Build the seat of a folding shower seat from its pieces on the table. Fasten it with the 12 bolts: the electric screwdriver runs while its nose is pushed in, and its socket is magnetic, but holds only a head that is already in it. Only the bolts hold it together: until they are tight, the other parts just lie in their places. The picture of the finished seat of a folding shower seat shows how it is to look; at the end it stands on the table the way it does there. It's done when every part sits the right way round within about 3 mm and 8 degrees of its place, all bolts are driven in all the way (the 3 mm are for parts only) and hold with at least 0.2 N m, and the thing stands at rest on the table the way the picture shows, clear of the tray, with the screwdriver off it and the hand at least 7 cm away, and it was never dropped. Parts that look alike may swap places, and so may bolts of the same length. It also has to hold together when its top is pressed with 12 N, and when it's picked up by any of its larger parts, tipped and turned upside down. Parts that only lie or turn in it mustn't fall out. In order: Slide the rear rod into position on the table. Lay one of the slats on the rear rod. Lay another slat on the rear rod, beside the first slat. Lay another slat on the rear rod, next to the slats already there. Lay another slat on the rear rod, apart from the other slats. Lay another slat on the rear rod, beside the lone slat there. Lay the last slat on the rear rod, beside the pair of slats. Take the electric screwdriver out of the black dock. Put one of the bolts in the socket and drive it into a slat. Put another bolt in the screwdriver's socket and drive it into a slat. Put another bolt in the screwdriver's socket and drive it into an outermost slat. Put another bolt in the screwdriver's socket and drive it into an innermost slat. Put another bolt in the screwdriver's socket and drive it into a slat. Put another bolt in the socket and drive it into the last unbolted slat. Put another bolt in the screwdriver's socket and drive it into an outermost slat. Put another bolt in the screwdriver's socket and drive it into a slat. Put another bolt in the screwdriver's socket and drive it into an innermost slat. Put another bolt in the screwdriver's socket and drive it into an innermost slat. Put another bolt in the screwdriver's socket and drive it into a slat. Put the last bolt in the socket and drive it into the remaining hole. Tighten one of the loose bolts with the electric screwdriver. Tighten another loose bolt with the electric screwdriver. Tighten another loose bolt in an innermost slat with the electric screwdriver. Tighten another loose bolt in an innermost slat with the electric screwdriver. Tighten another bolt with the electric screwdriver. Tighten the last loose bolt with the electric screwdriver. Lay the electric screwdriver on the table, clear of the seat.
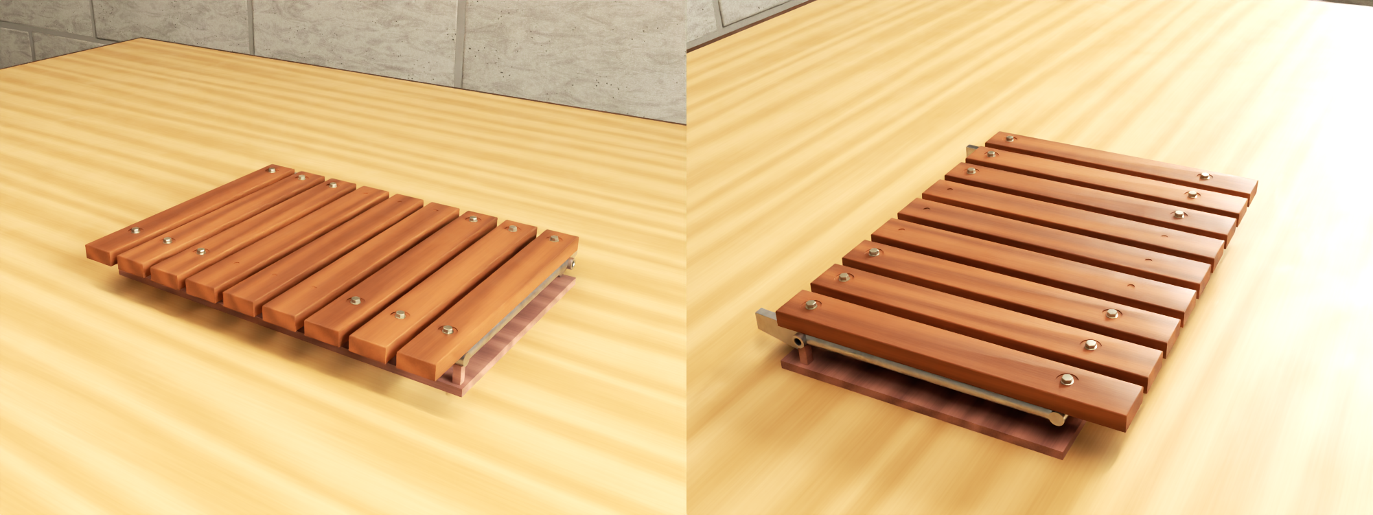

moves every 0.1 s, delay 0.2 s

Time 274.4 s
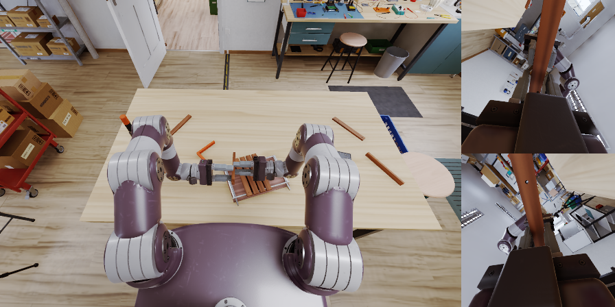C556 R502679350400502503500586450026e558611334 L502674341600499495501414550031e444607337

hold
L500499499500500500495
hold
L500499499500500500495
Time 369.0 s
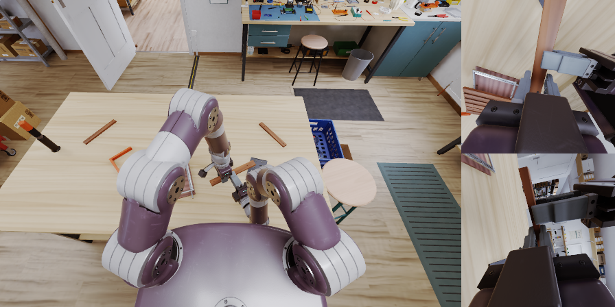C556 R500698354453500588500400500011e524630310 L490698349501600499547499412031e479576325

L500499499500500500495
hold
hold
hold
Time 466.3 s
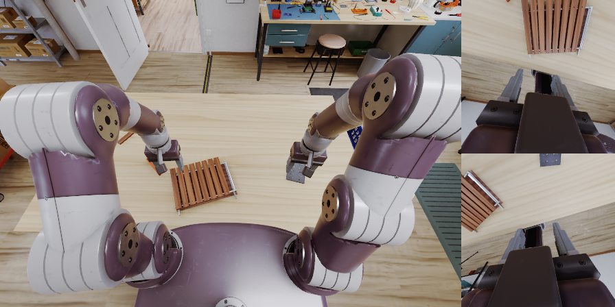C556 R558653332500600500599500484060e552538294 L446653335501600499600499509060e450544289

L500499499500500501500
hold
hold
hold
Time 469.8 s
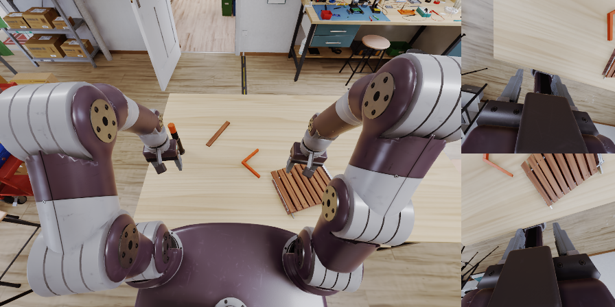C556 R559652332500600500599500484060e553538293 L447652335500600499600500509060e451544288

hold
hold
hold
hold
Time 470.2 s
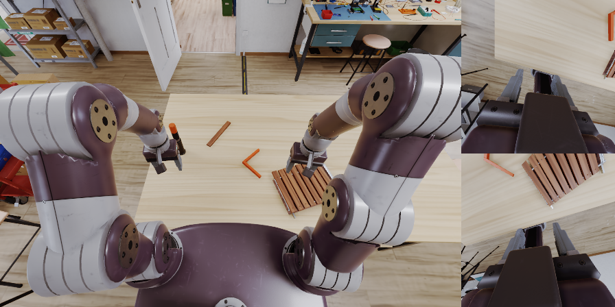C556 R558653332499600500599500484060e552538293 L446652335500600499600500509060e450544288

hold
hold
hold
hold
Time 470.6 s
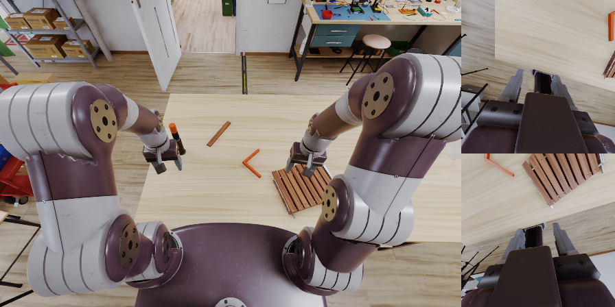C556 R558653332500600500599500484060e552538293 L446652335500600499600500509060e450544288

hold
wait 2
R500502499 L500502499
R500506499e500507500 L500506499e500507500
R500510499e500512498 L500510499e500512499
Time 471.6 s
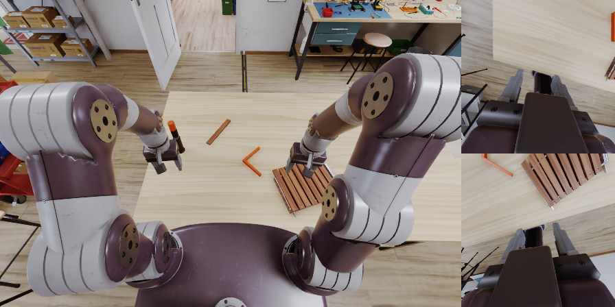C556 R558653332500600500599500484060e552538294 L446653335500600499600500509060e450544288

R500529499e500530499 L500529499e500530499
R500531499e500532499 L500531499e500532499
R500532499e500534499 L500533499e500534499
R500534499e500535499 L500534499e500535499
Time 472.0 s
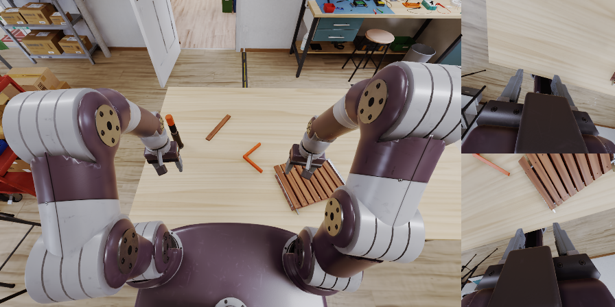C556 R558656332500600500599500484060e552539294 L446655335500600499600500509060e450545288

R500535499e500536499 L500535499e500536499
R500535499e500536499 L500535499e500536499
R500534499e500535499 L500534499e500536499
R500533499e500534498 L500533499e500534499
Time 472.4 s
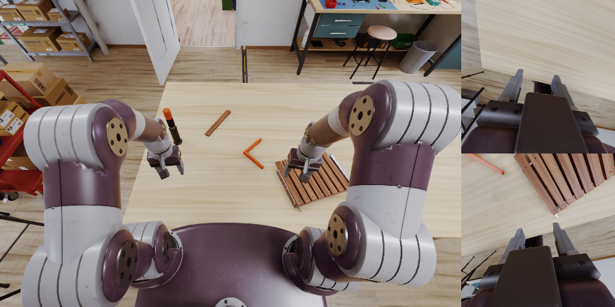C556 R558662332499600499599500484060e552545294 L446661335500600498600500509060e450551289

R499531499e500532499 L500532499e500532499
R499529499e500529499 L500529499e500530499
R500526499e500527499 L500526499e500527499
R500522499e500523499 L500523499e500524499
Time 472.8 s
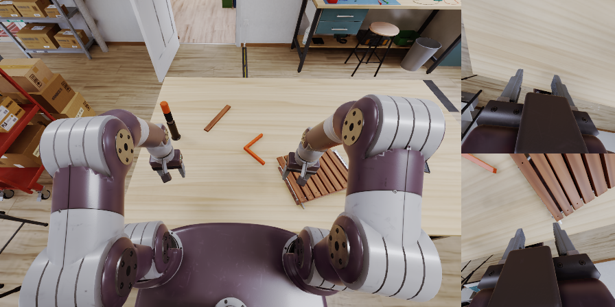C556 R558667332499600499599500484060e552550294 L446666335500600499600500509060e450556289

R500518499e500519499 L500518499e500520499
R500514499e500515500 L500514499e500515499
R500511499 L499510499
R500506500e500507501 L499506499e500506501
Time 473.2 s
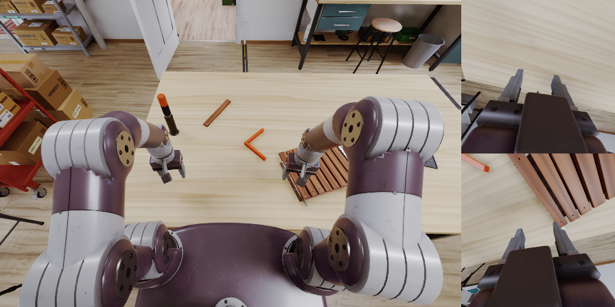C556 R558666332500600500599500484060e552552293 L446666335500600499600500509060e450558288

hold
R500500499
hold
hold
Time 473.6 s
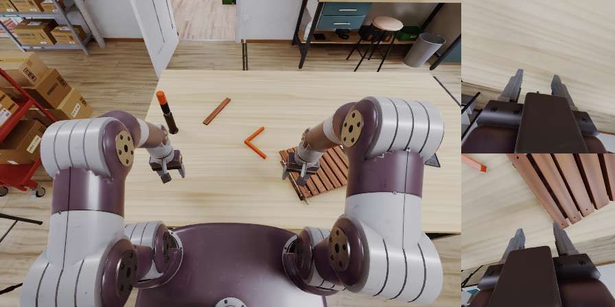C556 R558667332500600500599500484060e552552293 L446666335500600499600500509060e450558288

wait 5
L500500500500500500495
L502500503501501500500
L504500509502502499500e500498508
L506500518503504498495e500497516
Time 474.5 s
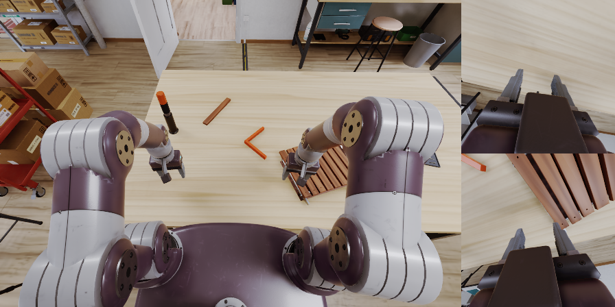C556 R558667332500600500599500484060e552552293 L446667335500600499600500509055e450558289

Re500501498 L508501528505506498500e500498521
L510502537508508497496
L512502544509509496500
L514501549510509496500
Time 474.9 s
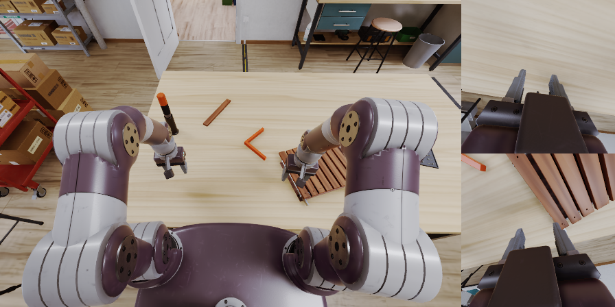C556 R558669332500600500599500484060e552554293 L449669345503600504600497502046e450560297

L515501550511510496500
L515500550511510496500
L516498550511509496500
L516496549511509496500
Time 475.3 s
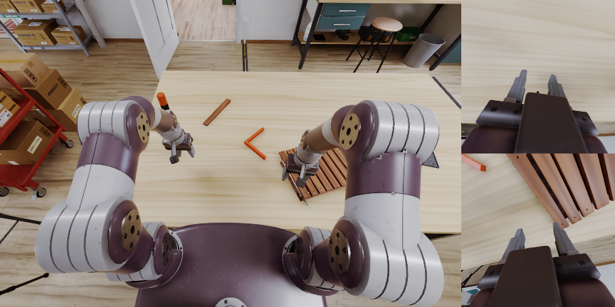C556 R558668332500600500599500484060e552554293 L456670367511598517599492486046e451567307

L515495549512509497500
L516495548512509497500
L517495547512508497500
L517494548512508497500
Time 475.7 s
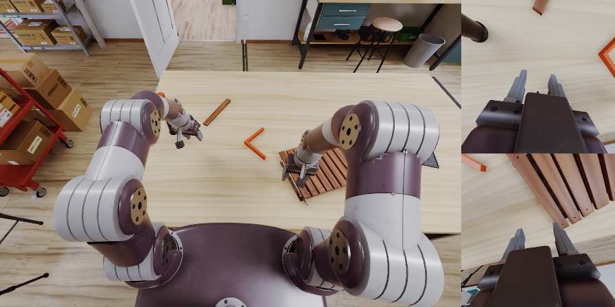C556 R558668332500600500599500484060e552554293 L463669389519594530595490471046e452575317

L516494549513508497500
L515493550513508497500
L514490551513508497500
L514491549513507497500
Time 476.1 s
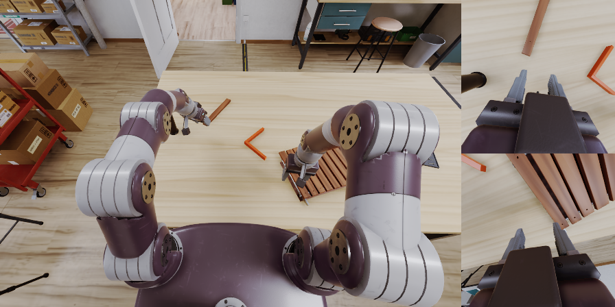C556 R558668332500600500599500484060e552554293 L470668410527587542590492458046e453586326

L514494545512507498500
L513500537510506499500
L510507528509504499500
L506513517507502499500
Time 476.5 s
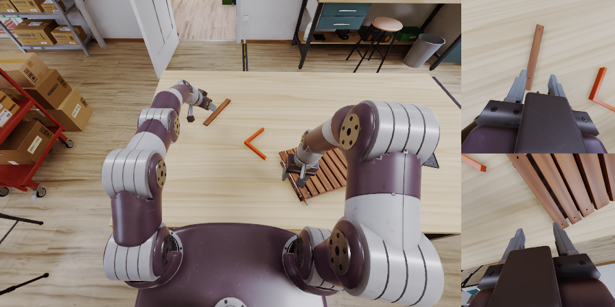C556 R558668332500600500599500484060e552553293 L476666431535578551585497447046e454601336

L503517507
L501516502502500499500e500514504
L501512500
L500507500
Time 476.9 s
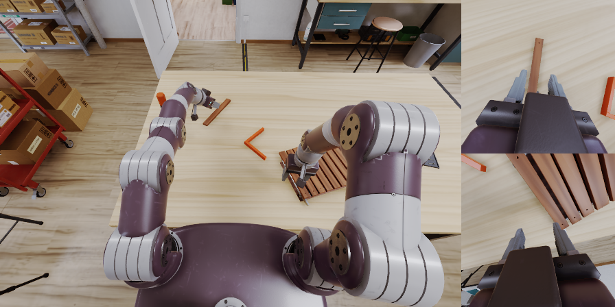C556 R558668332500600500599500484060e552553293 L479673438538574555583499444046e454611339

hold
R500499499
hold
hold
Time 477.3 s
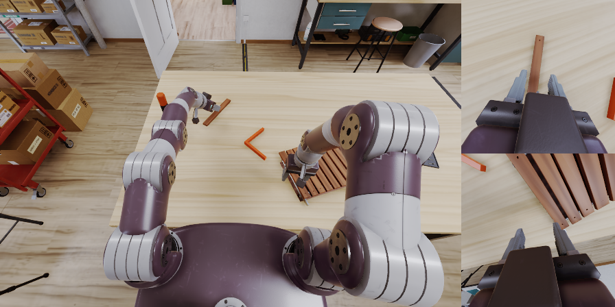C556 R558669332500600500599500484060e552554293 L479676438538574556583499444046e454613339

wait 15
L500499498
L499503498
L498509498
L496516498500499500500e499507502
L495522497
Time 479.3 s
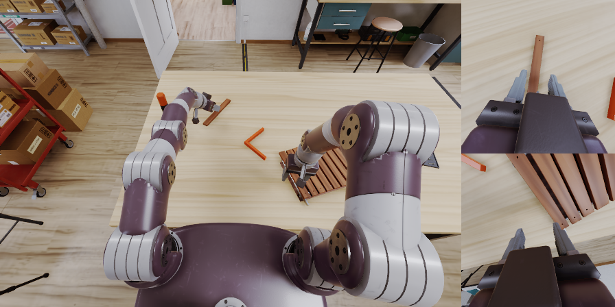C556 R558668332500600500599500484060e552554293 L479677438538574556583499444046e454614339

L497521497500499500500
L498517498
L499511498
L500506498
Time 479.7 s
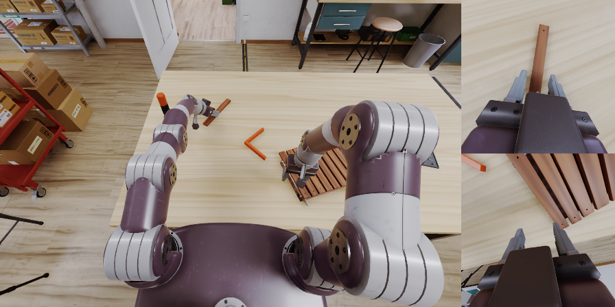C556 R558669332500600500599500484060e552554293 L477686437537574556584499445046e454620339

L500502499
hold
hold
hold
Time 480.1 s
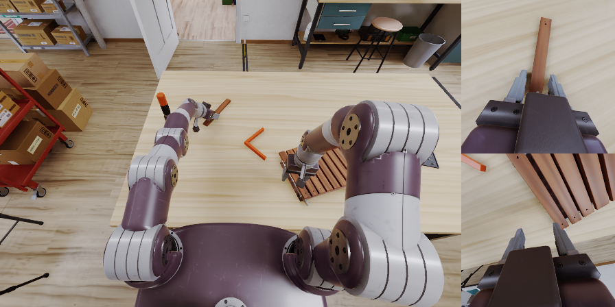C556 R558669332500600500599500484060e552554293 L477689437537574556584499445046e454622339

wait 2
L500499498500500500497
L500499499500500500496
L500499499500500500508
L500499498500500500497
hold
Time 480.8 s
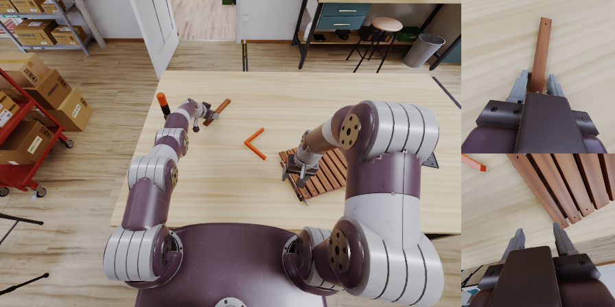C556 R558669332500600500599500484060e552554293 L477689437537574556584499445042e454622339

L500499499501500500497
hold
L500498499500500500497
hold
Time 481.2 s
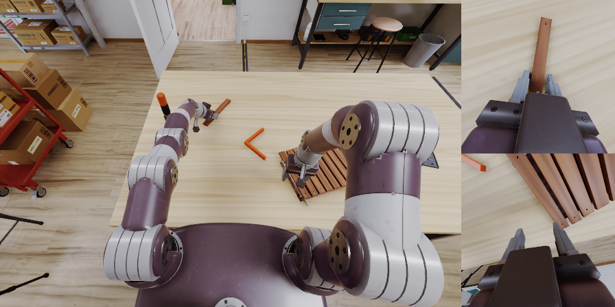C556 R558669332500600500599500484060e552554293 L477689437537574556584499445036e454622339

L500499499500500500497
hold
L500499498500500500497
hold
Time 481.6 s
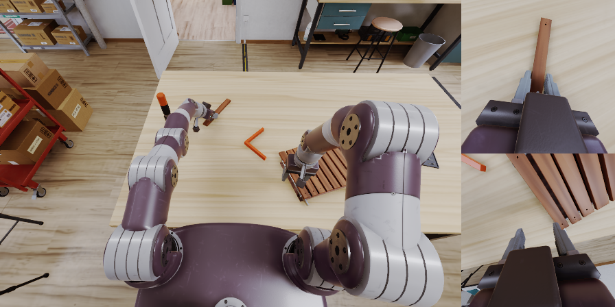C556 R558669332500600500599500484060e552554293 L477689437537574556584499445030e454622339

L500499499500500500497
hold
hold
hold
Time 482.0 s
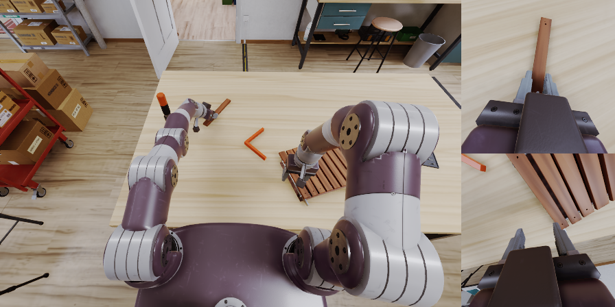C556 R558669332500600500599500484060e552554293 L477689437537574556584499445026e454622339

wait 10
L499499498
L499499495499500501500
L498499492498500501500
L498499489497500502500
L498499485496500503500
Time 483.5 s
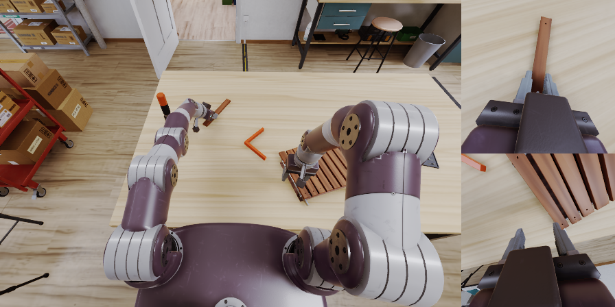C556 R558669332500600500599500484060e552554293 L477689436537575555584499445026e454620339

L498500481494500504500
L498500479492500505500
L497499477492500505500
L497499477492500505500
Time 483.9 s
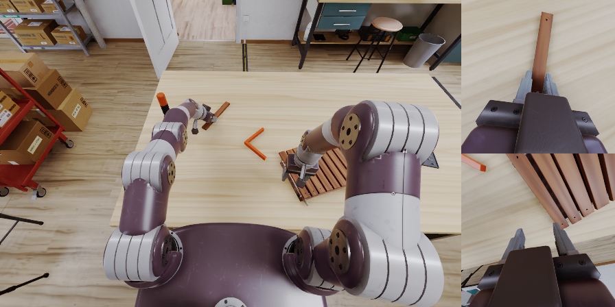C556 R558669332500600500599500484060e552554293 L476690430533580550584500446027e454614338

L497499477492500505500
L497500477491500505500
L497500477491500505500
L497500477492500505500
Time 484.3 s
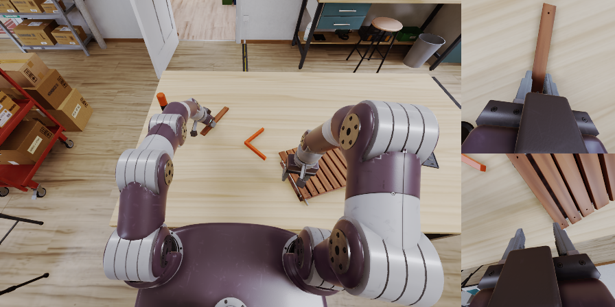C556 R558669332500600500599500484060e552554293 L475690420526588540584500446027e456604337

L497500476492500505500
L498499476491500505500
L497500476491500506500
L496500477491501506500
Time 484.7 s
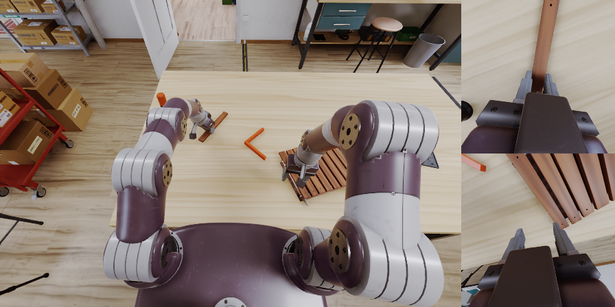C556 R558669332500600500599500484060e552554293 L473690410519594529584499446027e457597335

L496500477491501505500
L496500477492500505500
L497500477492500505500
L497500477491500505500
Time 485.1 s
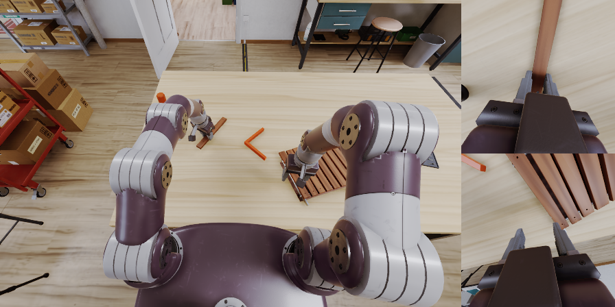C556 R558669332500600500599500484060e552554293 L472690400512598517584499446027e459593334

L497500479492500505500
L497501480493500505500
L497501482494500504500
L498501486495500503500
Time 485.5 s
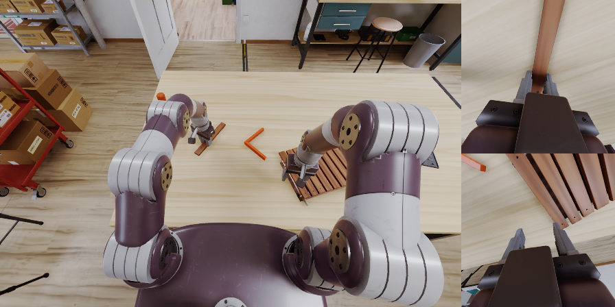C556 R558669332500600500599500484060e552554293 L470691390503600505584500446026e461589333

L498500490496500502500
L499500493497500501500
hold
hold
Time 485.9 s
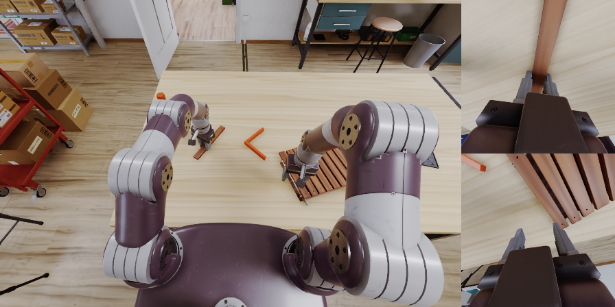C556 R558669332499600500599500484060e552554293 L469691386500600499584500446026e462589333

hold
hold
hold
hold
L499500499500500500495
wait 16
L500499499
L499495499
L499489499
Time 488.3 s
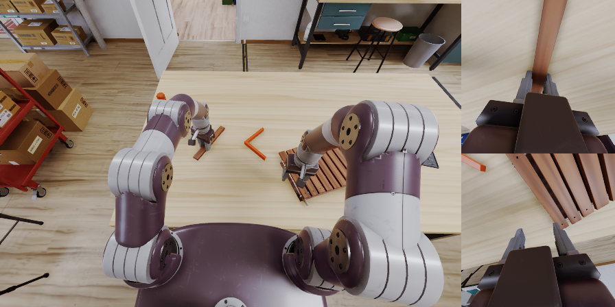C556 R558669332499600500599500484060e552554293 L469691385500600499584499446026e462589333

L499480499
L499472498500501500500
L498469493500506500500
L496471488500511500500
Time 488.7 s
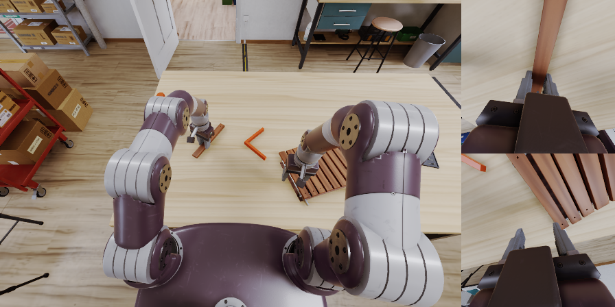C556 R558669332500600500599500484060e552554293 L469683385500600499584500445026e461583330

L493477482499517500500
L490484476499523501500
L488490473500528501500
L487495470499531500500
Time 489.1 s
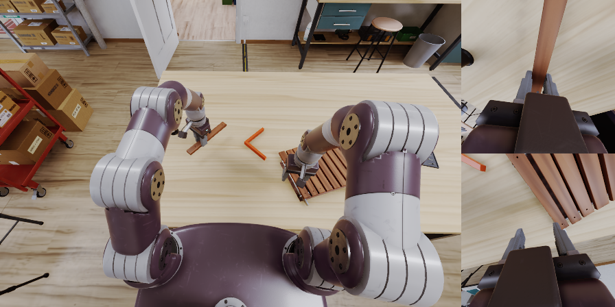C556 R558669332499600500599500484060e552554293 L466673378500600499567500426026e460572324

L485496468499532500500
L484496467500532500500
L484496467500531500500
L484497468499531501500
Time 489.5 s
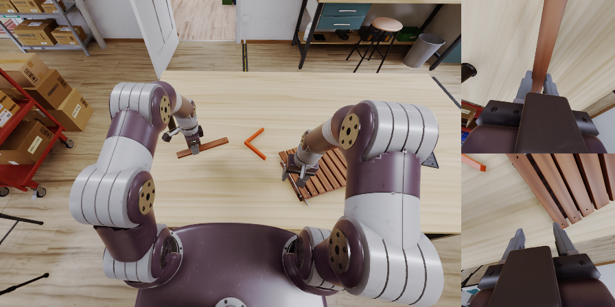C556 R558669332499600500599500484060e552554293 L460671364500600499524499403026e456564315

L485497468499532501500
L484496467499532500500
L484495466500532500500
L485495467500531500500
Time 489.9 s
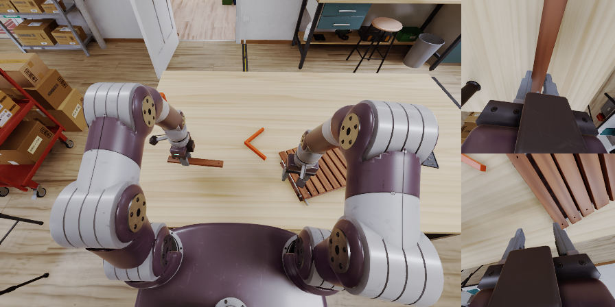C556 R558669332499600500599500484060e552554293 L453670350500600499476499403026e452558307

L488497470499527501500
L490498475499523501500
L492498482500517500500
L494498488500511500500
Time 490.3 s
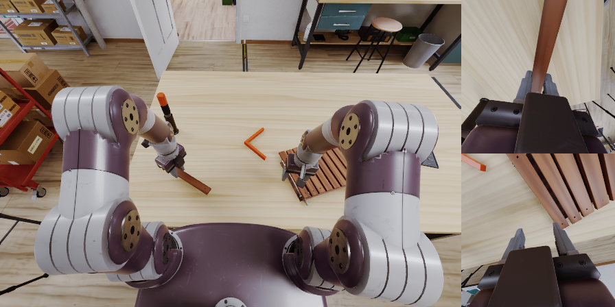C556 R558669332499600500599500484060e552554294 L447668338500600499438499421026e450553299

L497499493
L499499497499501500500
hold
hold
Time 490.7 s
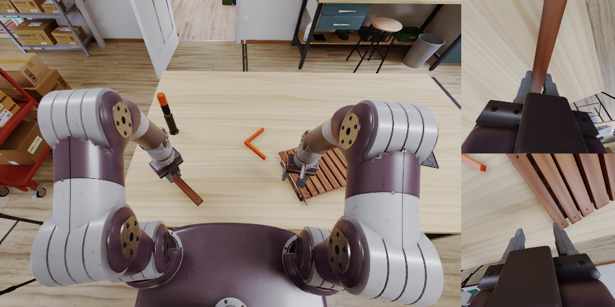C556 R558669332500600500599500484060e552554294 L446668334500600499430499428026e449553297

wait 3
R500498499 L500498499
R500494499 L500495499
R500489499e500490500 L500490499e500491498
R500485499e500484502 L500484499e500485500
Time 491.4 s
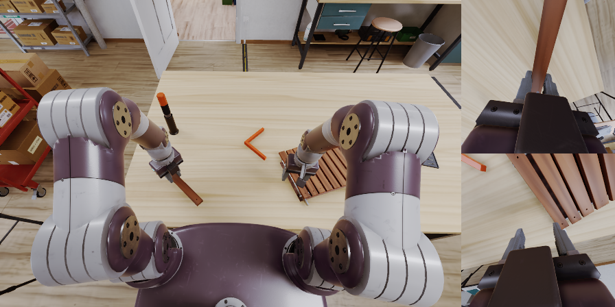C556 R558668332500600500599500484060e552553293 L446667334500600498431499428026e449552296

R500481499e500481502 L500480499e500480501
R500477499e500477501 L500477499e500477501
R500473499e500473501 L500473499e500473501
R500471499e500471501 L500470499e500471501
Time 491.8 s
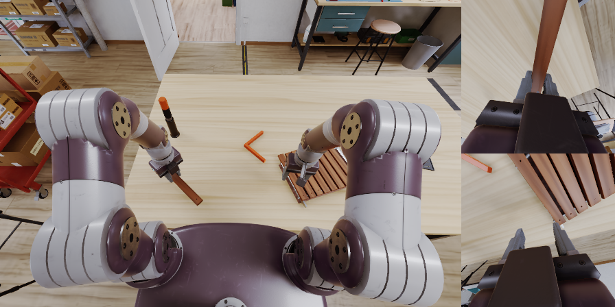C556 R558667332500600500599500484060e552553293 L446667334500600498431499428026e449552296

R500468499e500468501 L500468499e500468501
R500466499e500466501 L500466499e500466501
R500464499e500465501 L500464499e500465501
R500463499e500464501 L500464499e500464501
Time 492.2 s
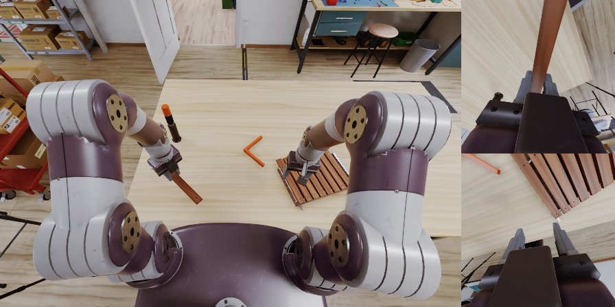C556 R558663332500600500599500484060e552548293 L446663334500600499431499428026e449547296

R500464499e500465501 L500464499e500465501
R500465499e500466501 L500465499e500465501
R500467499e500467501 L500467499e500467501
R500469499e500469502 L500469499e500469501
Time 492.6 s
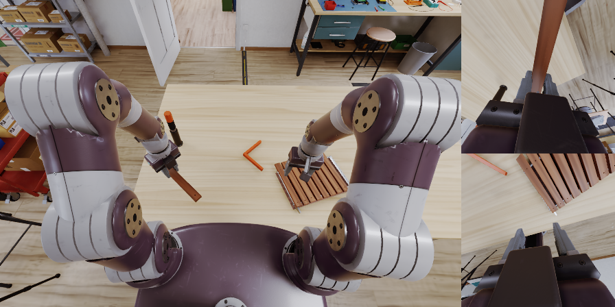C556 R558657332500600500599500484060e552542293 L446657334500600499431499428026e449541296

R500471499e500471501 L500471499e500471501
R500474499e500475501 L500474499e500474501
R500478499e500479501 L500478499e500478501
R500482499e500483501 L500482499e500483500
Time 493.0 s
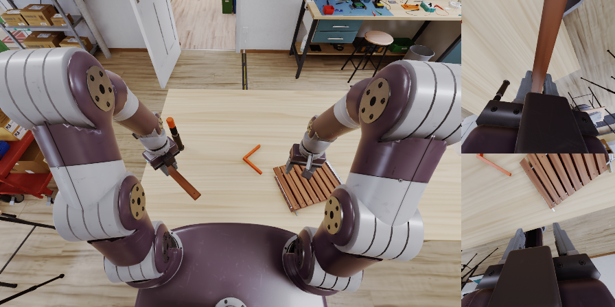C556 R558654332500600500599500484060e552539293 L446654334500600498431499428026e449538296

R500487499e500487500 L500486499e500487500
R500491499 L500491499
hold
L500498499
